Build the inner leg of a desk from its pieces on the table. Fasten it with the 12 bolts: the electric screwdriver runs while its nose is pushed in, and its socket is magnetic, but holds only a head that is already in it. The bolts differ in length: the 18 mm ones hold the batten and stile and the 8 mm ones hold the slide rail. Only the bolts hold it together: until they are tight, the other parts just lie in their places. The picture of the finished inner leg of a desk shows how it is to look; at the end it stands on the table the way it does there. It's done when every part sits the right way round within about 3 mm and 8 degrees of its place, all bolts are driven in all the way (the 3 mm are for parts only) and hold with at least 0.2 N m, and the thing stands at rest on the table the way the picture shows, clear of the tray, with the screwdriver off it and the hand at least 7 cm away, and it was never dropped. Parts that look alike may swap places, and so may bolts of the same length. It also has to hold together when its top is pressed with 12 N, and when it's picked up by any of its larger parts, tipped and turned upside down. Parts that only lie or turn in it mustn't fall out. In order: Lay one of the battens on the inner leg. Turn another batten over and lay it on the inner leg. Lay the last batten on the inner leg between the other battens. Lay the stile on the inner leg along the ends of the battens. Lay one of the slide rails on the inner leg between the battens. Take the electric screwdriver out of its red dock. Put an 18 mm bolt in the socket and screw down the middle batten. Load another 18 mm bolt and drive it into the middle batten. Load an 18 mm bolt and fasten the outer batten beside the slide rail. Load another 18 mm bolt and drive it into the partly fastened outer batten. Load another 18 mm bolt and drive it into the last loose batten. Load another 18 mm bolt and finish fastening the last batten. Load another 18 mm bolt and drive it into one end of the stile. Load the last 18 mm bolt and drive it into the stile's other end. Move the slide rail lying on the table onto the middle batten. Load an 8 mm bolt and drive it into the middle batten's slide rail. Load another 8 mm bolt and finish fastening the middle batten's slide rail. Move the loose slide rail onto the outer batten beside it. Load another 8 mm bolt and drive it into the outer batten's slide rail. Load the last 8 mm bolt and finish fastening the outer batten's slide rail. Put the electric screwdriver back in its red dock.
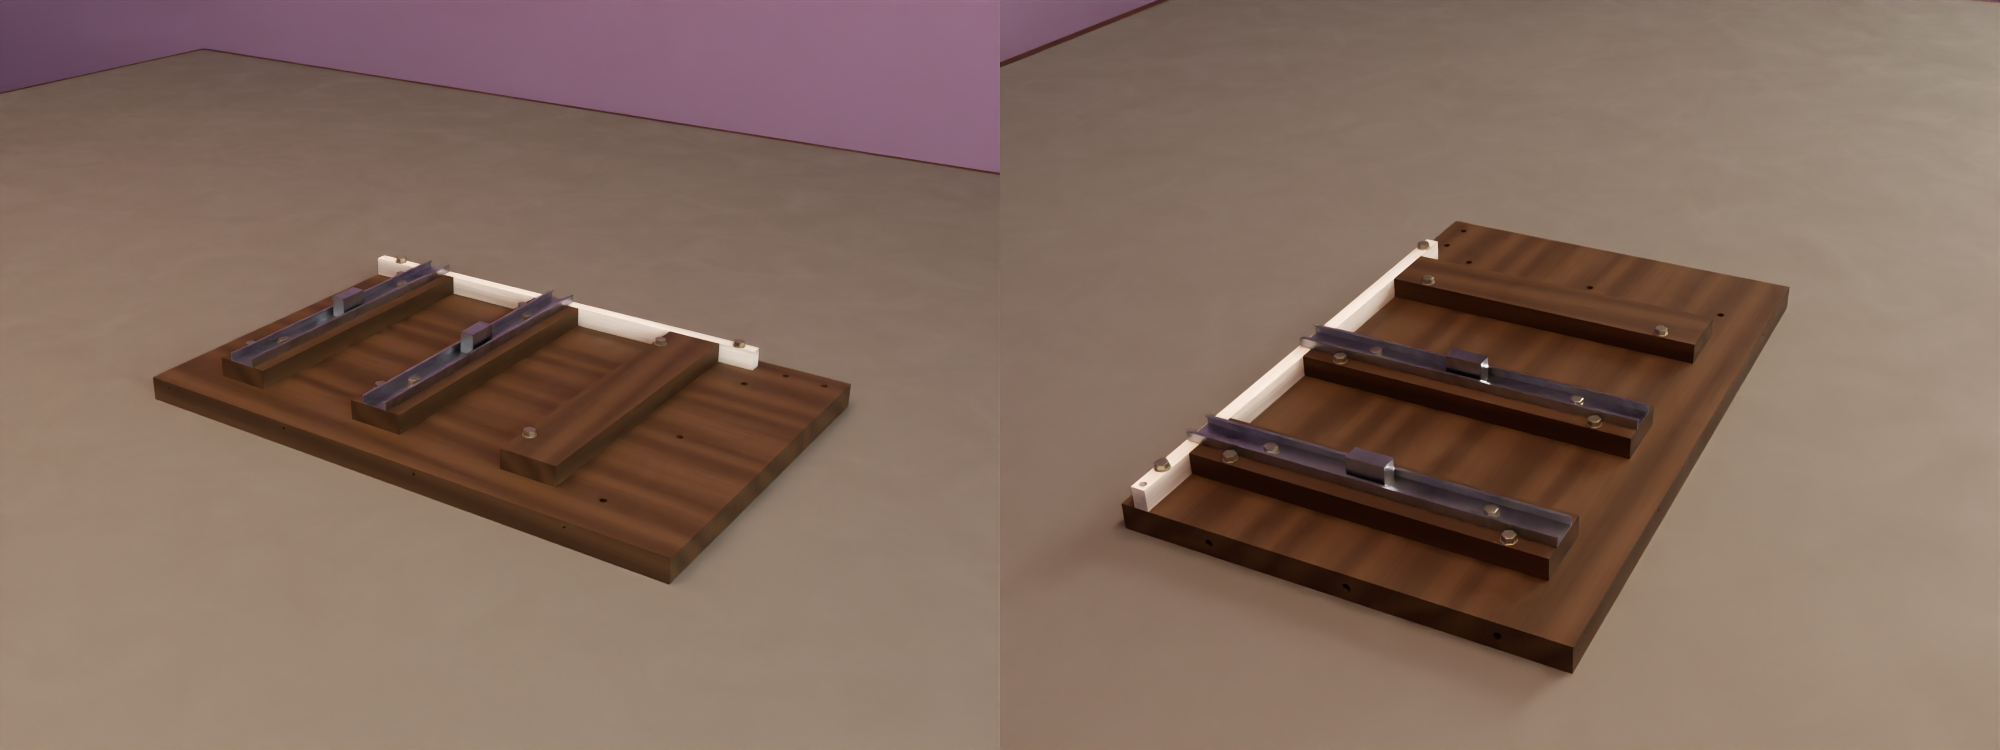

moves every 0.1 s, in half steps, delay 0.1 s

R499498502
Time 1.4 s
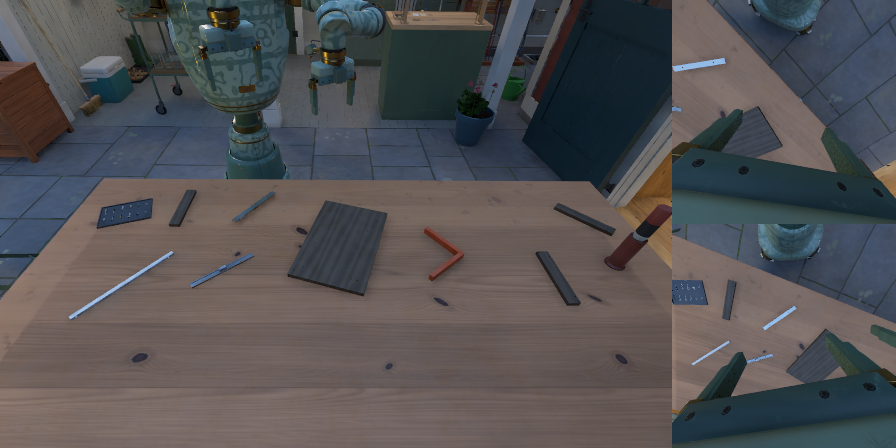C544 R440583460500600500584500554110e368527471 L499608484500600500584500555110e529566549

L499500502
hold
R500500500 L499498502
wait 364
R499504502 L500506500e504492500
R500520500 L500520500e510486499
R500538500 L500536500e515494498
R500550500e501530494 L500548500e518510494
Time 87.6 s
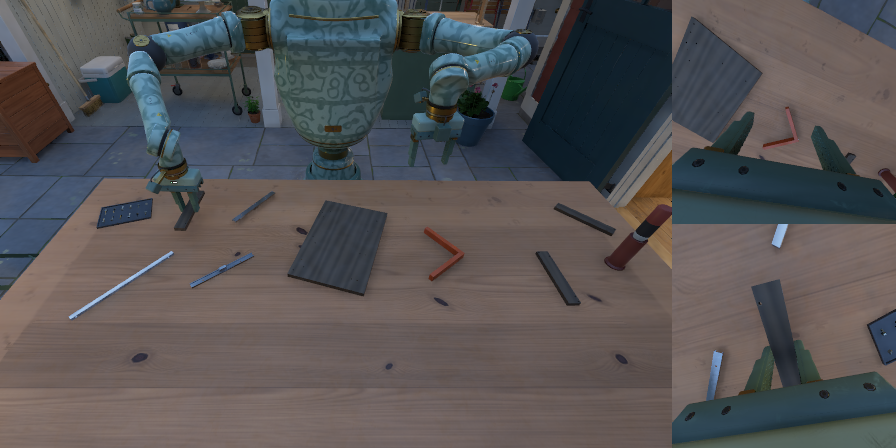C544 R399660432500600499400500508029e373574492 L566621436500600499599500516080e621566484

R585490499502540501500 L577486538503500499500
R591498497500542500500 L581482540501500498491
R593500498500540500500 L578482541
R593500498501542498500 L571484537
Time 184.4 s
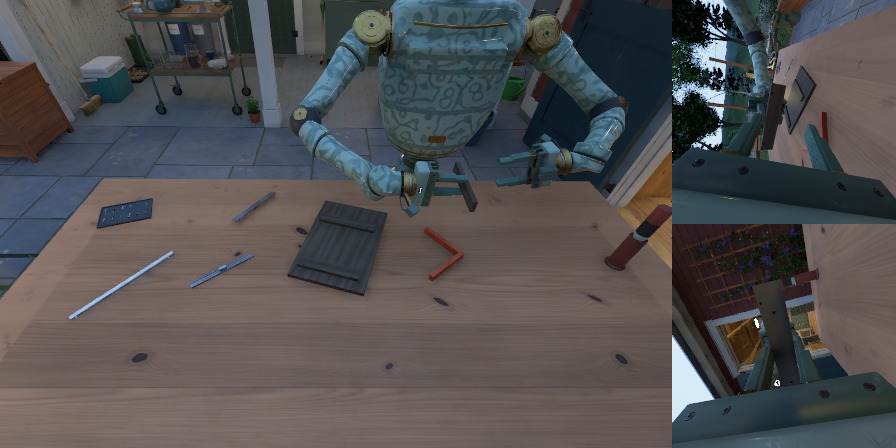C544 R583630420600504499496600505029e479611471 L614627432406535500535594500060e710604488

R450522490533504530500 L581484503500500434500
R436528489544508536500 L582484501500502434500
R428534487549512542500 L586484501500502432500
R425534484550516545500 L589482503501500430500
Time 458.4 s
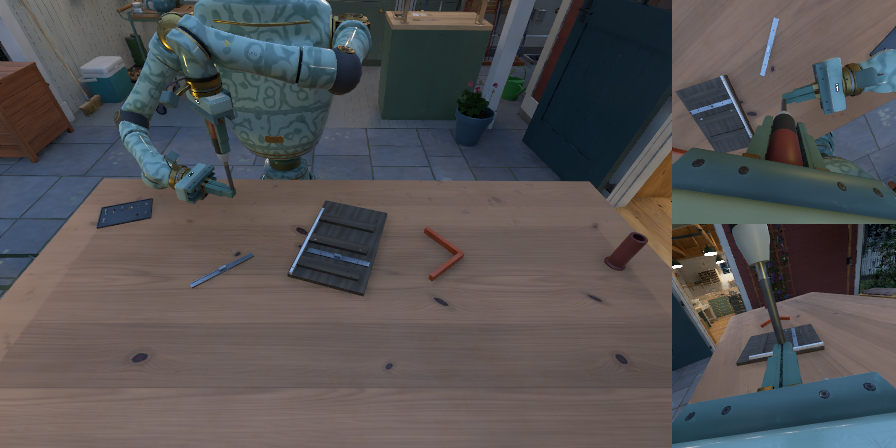C544 R436637419596509472472500404001e342625493 L435603419500600500439500579031e503566435

L502498504499478502500
L502498504500444500500
L500498504500430500500
L498498503500426500500
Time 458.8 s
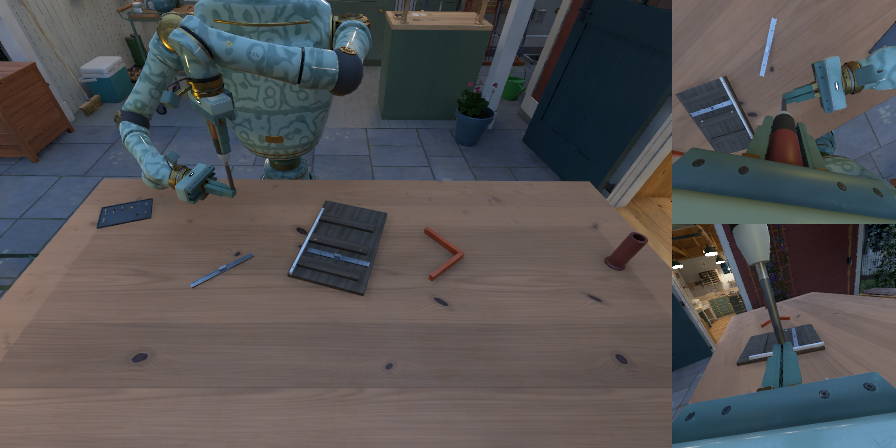C544 R436637419596509473473500404002e342625494 L435603419499600500424499565031e505563435

L497498501500426500500
L500498500500426500500
L501498498500428500500
L503498499499428502500
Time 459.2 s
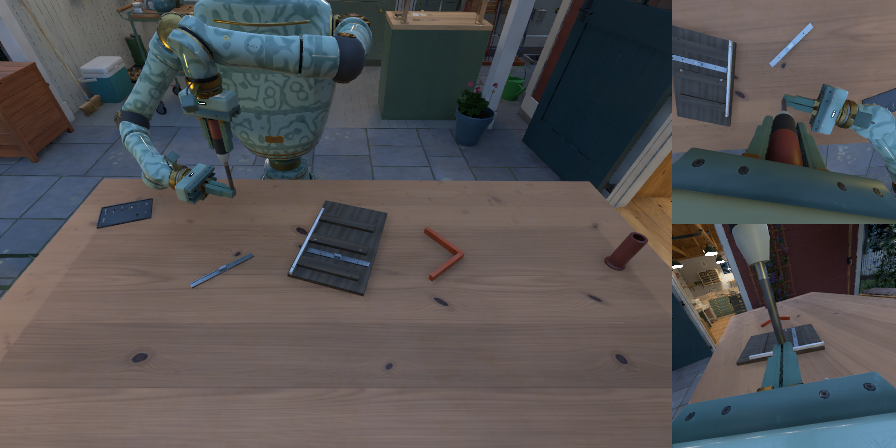C544 R436637419596509473472500404001e342625494 L435604419500600500401500515031e505556436

L503498502499426502500
L502498504500446500500
L501500503500484500500
L499500502498516499500
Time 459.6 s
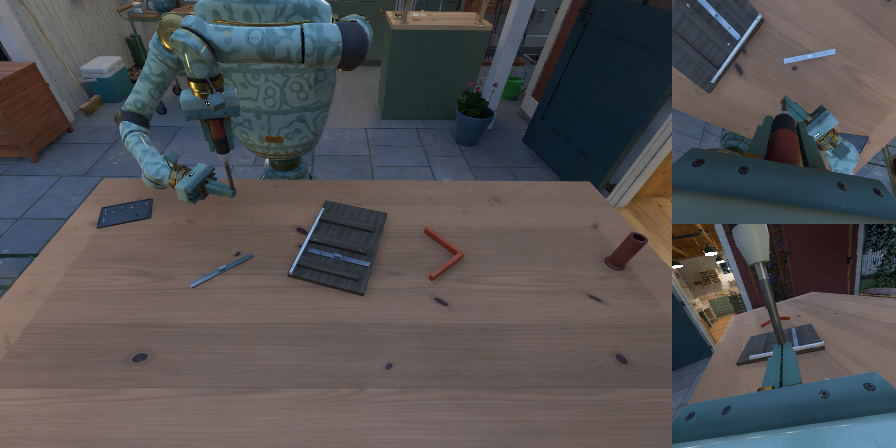C544 R436637419596509473473500404001e342625493 L436603419499600500404499471031e506552436

L499498502500530500500
L499496502500528500500
hold
hold
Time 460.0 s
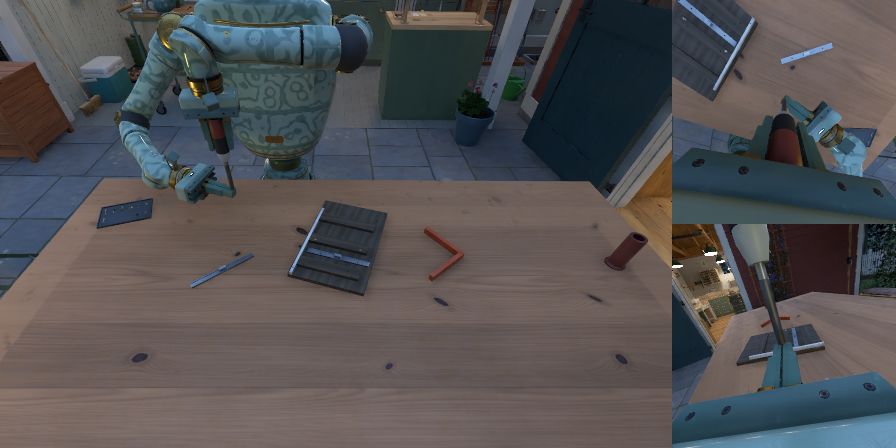C544 R436637419596509473472500404001e342625493 L435603419499600500401499489031e506554436

hold
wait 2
L502496501
L500494500
hold
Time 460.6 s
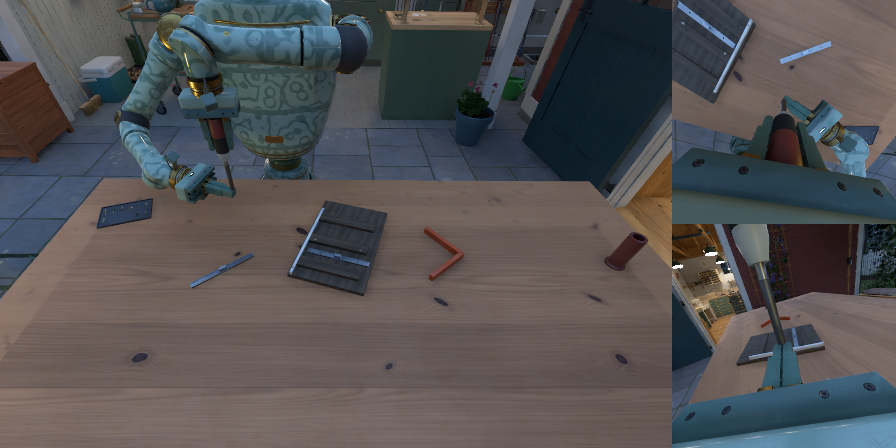C544 R436637419596509473472500404001e342625493 L435603419499600500401499489031e506554436

L499494502
hold
hold
hold
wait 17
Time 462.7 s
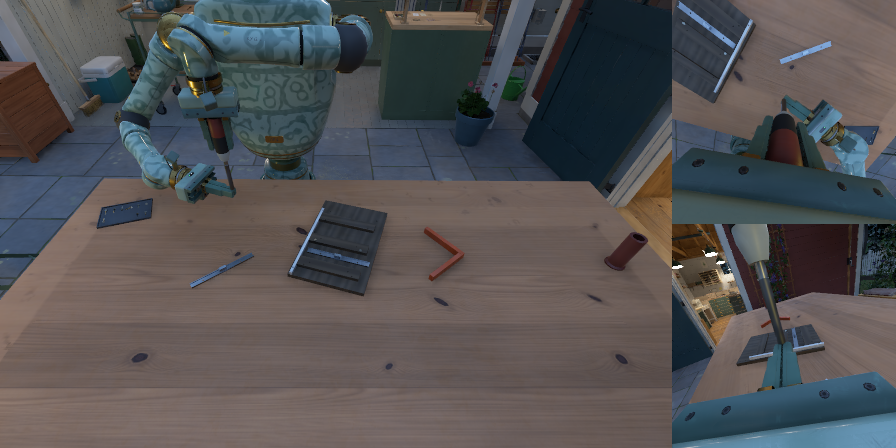C544 R436637419596509473472500404001e342625494 L435603419499600500401499489031e506554436

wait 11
R502500501500500500523
hold
hold
hold
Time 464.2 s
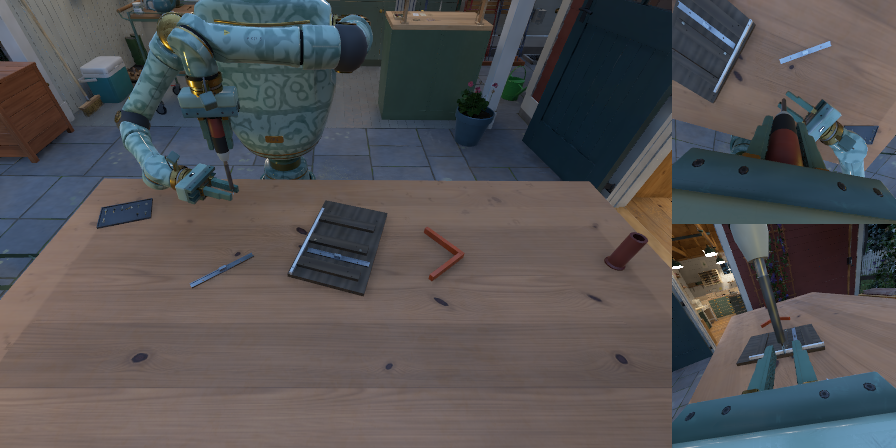C544 R436637419596509473472500404024e342625494 L435603419499600500401499489031e506554436

R496498502 L504496500
R485498505 L515496495
R470500510501500503500 L528496489500502500500
R443504517506500506500 L546506479500508500500
R417510520512500512503 L562516468500512500500
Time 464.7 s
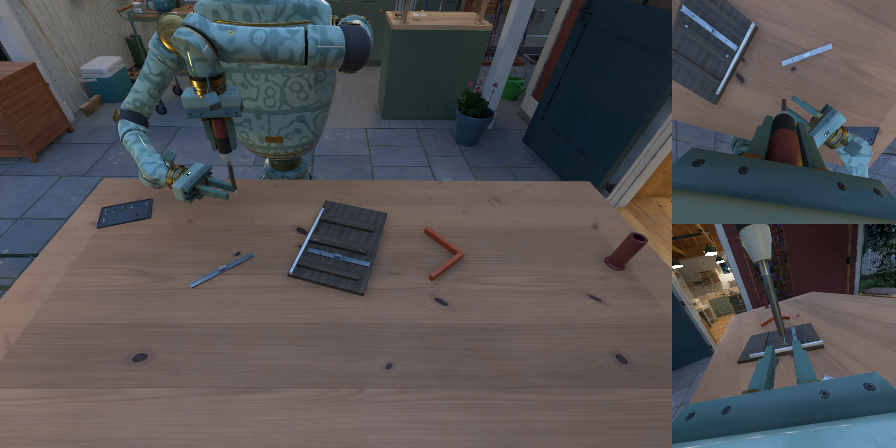C544 R431637421596511473472500404024e337622497 L440603417499600500400499490031e511555436

R411518523521502520500 L567530459501514498500
R411524523527504528494 L565540455501516498500
R405530524535508535500 L564546457500516500500
R402532526537510539497 L565544460498516499500
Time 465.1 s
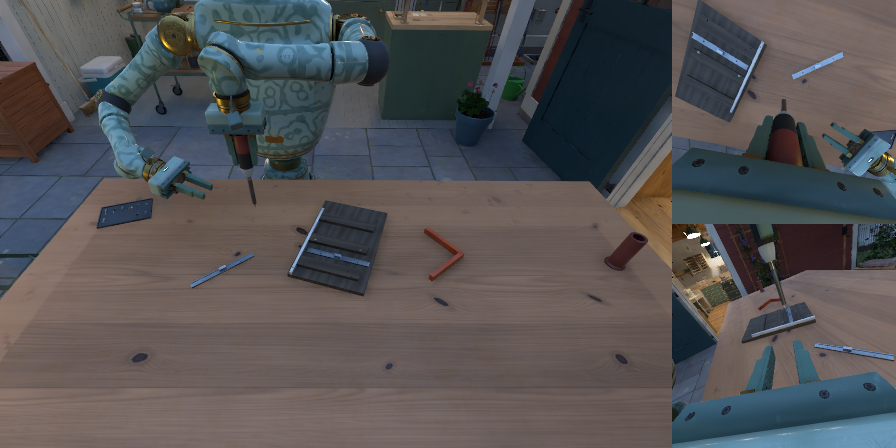C544 R411641425591531474469512406021e324605501 L454610408499600500400499502031e522564435

R402530526535512538500 L562540461498516499500
R403530525535512538500 L558538458500516500500
R400534525534516540500 L559540457500516500500
R400534525533518542497 L559544457500516500500
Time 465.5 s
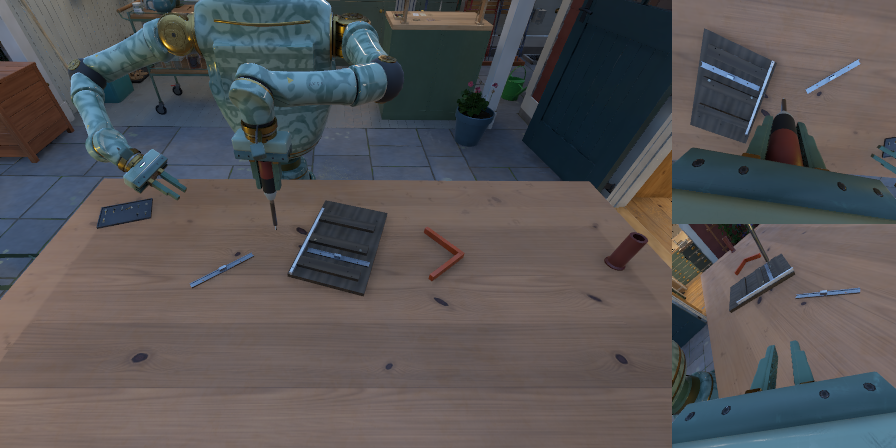C544 R390648431576562478455525414019e316587504 L467620399499600500401499514031e529573437

R402530526531518540507 L558544458500516500500
R403528525529520541500 L555540461498514499500
R399528527526522542500 L540528469497510501500
R395528529525524543496 L525516482499506502500
